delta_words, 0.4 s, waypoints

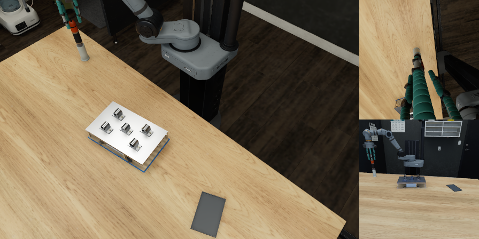R -508 844 1137, 0 100 -1, 21 1 98, 58. Base. Camera 1080, 0 83 56, 100 0 0

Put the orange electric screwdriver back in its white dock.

R left 1 up 54 tipaway 0
